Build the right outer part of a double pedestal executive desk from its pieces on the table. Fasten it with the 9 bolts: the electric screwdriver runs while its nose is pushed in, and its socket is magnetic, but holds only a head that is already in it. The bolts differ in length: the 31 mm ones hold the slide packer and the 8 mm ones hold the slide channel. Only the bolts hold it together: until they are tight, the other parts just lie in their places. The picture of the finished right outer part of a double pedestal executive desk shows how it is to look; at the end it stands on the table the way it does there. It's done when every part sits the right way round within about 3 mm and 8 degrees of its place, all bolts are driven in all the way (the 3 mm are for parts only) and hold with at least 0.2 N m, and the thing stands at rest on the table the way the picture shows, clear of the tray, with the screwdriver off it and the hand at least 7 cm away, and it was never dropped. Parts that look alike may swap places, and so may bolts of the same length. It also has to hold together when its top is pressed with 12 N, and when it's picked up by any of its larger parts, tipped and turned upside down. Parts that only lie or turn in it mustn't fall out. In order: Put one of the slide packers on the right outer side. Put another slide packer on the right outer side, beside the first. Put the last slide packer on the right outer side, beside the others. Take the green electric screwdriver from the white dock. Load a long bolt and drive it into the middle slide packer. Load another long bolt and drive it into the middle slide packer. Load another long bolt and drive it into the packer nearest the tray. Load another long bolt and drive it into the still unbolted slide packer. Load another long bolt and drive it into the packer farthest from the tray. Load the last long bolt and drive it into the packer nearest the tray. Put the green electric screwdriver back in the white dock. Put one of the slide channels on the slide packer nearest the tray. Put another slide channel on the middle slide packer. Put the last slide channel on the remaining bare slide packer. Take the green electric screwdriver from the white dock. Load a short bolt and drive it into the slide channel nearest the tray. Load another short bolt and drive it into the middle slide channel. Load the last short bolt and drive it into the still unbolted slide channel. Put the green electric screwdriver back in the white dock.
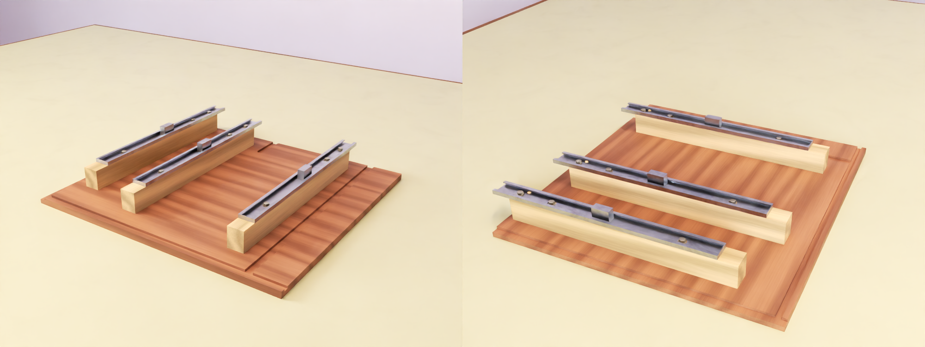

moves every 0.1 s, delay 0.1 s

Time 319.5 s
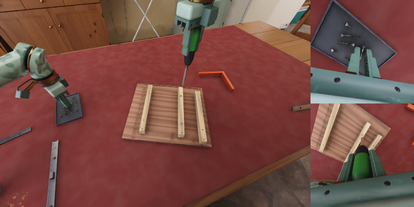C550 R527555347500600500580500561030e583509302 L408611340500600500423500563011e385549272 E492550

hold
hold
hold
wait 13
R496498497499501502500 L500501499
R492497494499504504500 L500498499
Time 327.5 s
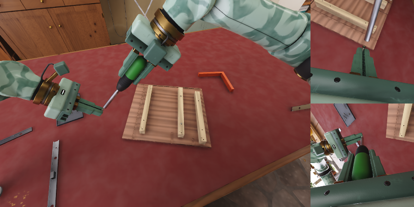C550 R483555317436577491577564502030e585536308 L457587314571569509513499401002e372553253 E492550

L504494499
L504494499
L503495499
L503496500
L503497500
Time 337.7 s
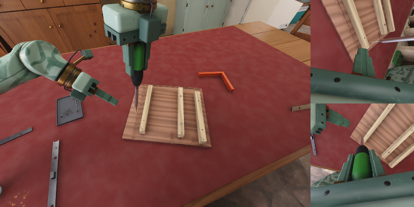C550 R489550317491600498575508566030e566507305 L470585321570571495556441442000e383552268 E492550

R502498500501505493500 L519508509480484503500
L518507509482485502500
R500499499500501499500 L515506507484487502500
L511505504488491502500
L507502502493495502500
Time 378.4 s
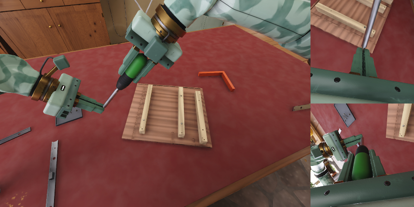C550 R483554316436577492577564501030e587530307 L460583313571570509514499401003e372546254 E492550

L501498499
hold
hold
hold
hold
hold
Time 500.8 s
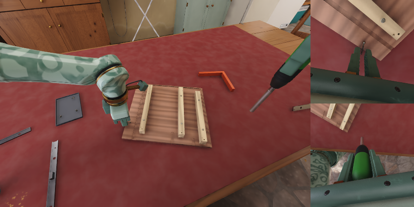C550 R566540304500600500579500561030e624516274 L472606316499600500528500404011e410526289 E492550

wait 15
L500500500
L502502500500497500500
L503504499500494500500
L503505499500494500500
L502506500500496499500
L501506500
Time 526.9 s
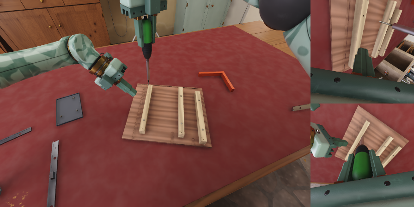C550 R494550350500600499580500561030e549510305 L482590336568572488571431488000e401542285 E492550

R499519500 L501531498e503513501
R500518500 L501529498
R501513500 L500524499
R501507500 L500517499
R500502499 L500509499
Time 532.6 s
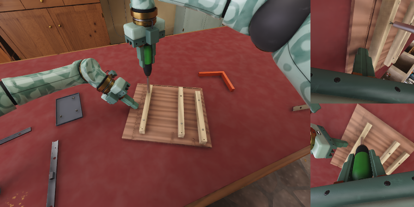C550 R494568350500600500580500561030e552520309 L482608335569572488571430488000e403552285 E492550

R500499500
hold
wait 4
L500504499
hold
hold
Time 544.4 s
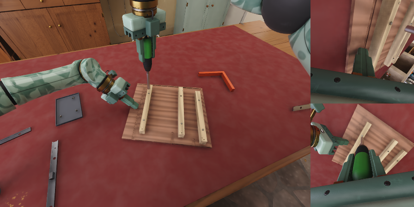C550 R494561350500600499579501561030e551510306 L482607335568572488571431488000e403552284 E492550

R493478478500503500500 L498472497
R490482467500504500500 L495470494501500502500
R486485457500505500500 L486470489502501505500
R483487452500506500500 L478471483502502507500
R482488451499506500500 L470473476503503510500
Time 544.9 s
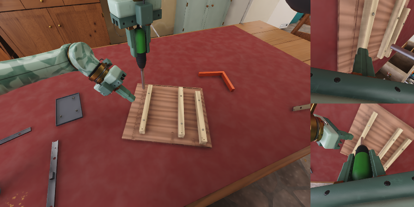C550 R489551337500600500583500556030e552503303 L479593333566575489574434487000e398543283 E492550

R482488451499505500500 L465474471504503512500
R483488450499505500500 L462475468504504513500
R483488449500506500500 L461475467503504513500
R485489454500506500500 L461476468503504513500
R488491462499505500500 L461477469503504514500
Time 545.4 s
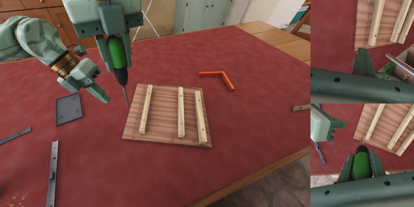C550 R480545311500600500588500547030e550498300 L460579318548587492585451478000e384528270 E492550

R492494474499503500500 L462478470502504513500
R495496484 L463477470502504513500
R497498492 L463476470502504513500e487480469
L461473469502504514500
L459472468502504514500
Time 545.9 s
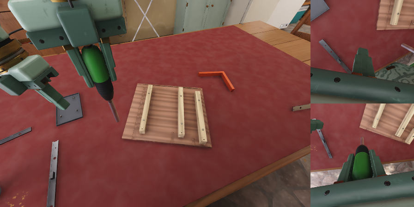C550 R475542299500600499591500543030e547495298 L442568304529596495591471471000e374518254 E492550

L460474469502504514500
L463475473501504513500
L470478476501503511500
L479484482500502508500e497501485
L488491489500502505500
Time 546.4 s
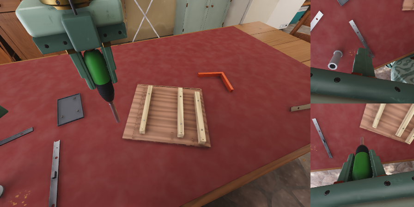C550 R475544299500600499590500543030e547497299 L422556290506600499593494464000e369515238 E492550

R500499501500501500500 L495496496
hold
hold
L500500499
hold
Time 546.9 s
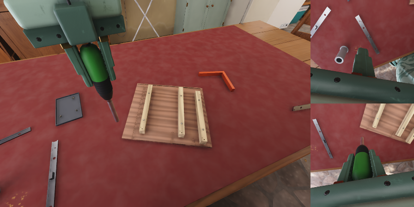C550 R475541298500600499591500542030e547495298 L417550285500600500593500462000e368513234 E492550

R501499499
hold
hold
hold
hold
hold
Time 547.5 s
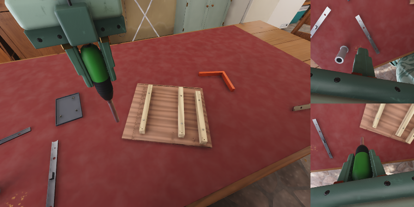C550 R475541298500600499591500542030e547495298 L417550284500600500593500462000e368513234 E492550

hold
B500505506
B498515519
B497527534
B496536545
B495540551
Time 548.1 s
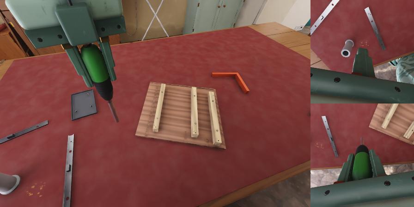C550 R475541298500600499591501542030e551495297 L417550284500600500593500462000e371513237 E492550

B495539549
B496533542
B497522528
B499512515
B501512514
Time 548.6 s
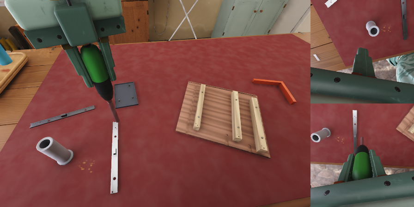C550 R476542298501600499591500542030e549495298 L417551285501600500593499462000e370513235 E492550

B502522527
B503534542
B504542552
B504542553
B504536545
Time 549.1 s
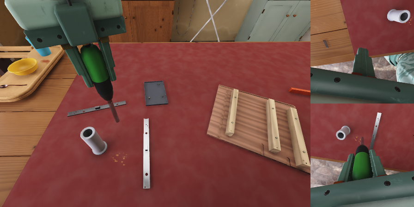C550 R475542298500600499591500542030e552495297 L417551284500600500593500462000e372513237 E492550

B503525532
B501512515
hold
hold
hold
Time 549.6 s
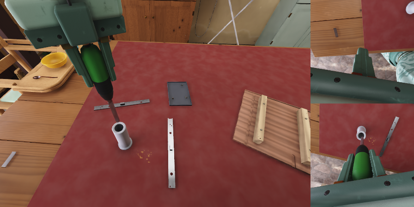C550 R475541298500600499591500542030e547495298 L417550284500600500593500462000e368513234 E492550

hold
hold
hold
hold
hold
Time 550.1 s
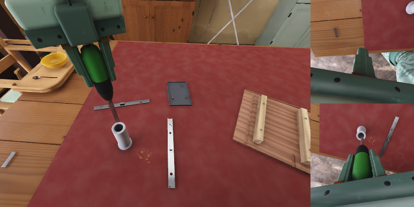C550 R475542298500600499591500542030e547495298 L417550284500600500593500462000e368513234 E492550

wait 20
R500502499
R499507499
R498515499500499500500
R498523499
R499530499
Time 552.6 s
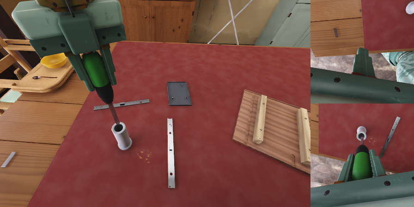C550 R475545298500600499591500542030e547497299 L417550284500600500593500462000e368513234 E492550

R500535500
R500537500
R500536500
R500532499
R500525498
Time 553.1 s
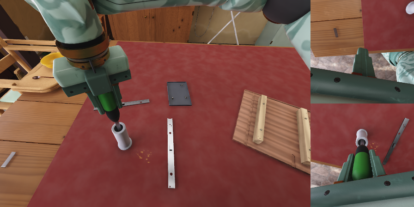C550 R474564298500600499590500543030e546508304 L417550284500600500593500462000e368513234 E492550

R501519498
R501513499
R501508500
R500505500
hold
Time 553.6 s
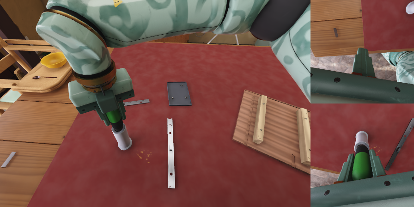C550 R474575298500600499590500543030e546514306 L417550284500600500593500462000e368513234 E492550

hold
hold
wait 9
R501500500501500500530
hold
hold
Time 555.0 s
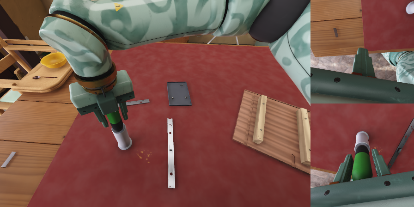C550 R474576298500600499590501543056e546515307 L417550284500600500593500462000e368513234 E492550

hold
R500496500
R500490500
R500478500
R499464499
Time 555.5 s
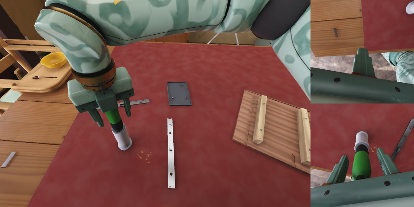C550 R474573298500600500590500543060e546513306 L417550284500600500593500462000e368513234 E492550

R500453499
R500451498
R500458498
R500473499
R501486500
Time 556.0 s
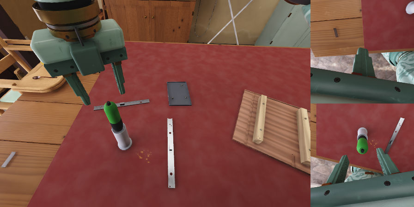C550 R474550298500600500590500543060e547501301 L417550285500600500593500462000e368513234 E492550

hold
hold
hold
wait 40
R502499499
R507499499500502500500
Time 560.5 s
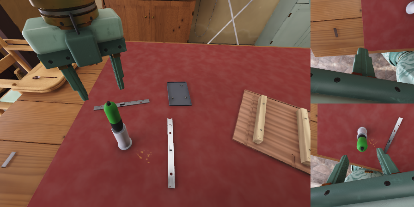C550 R474548298500600500590500543060e547499300 L417550284500600500593500462000e368513234 E492550

R514502498500505500460
R524509497500509500460
R532517495500511500472
R536526494500513499500
R536534495499513499500
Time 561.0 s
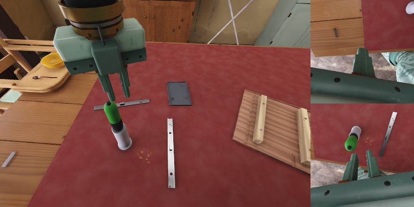C550 R484552297499600500595501532015e556501302 L417550284500600500593500462000e368513234 E492550

R534540496499512500500
R532542496500512500500
R529540496500511499500
R527540495500510499500
R527541496500509500500
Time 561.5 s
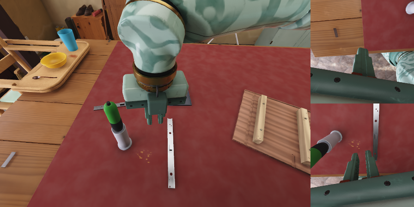C550 R502573295500600500600500509015e573514307 L417550284500600500593500462000e368513234 E492550

R524542497500508500500
R519542498500507500500
R512537498500505500500
R507531498
R503522498
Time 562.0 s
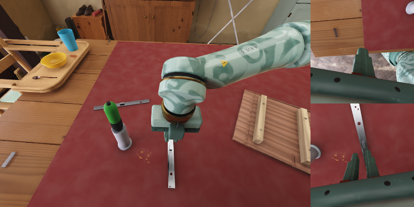C550 R513595293500600499600500495015e583528308 L417550284500600500593500462000e368513234 E492550

R501514499
R500507500
R500502500
hold
hold
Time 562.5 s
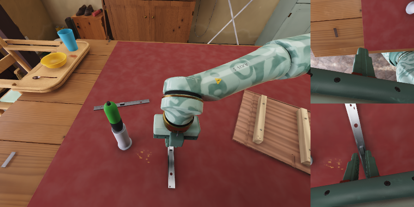C550 R513603293500600500600500495015e583532308 L417550284500600500593500462000e368513234 E492550

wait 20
R500500500
R500501500
R500503500
R500508499
R500511499
R500512499
R500511499
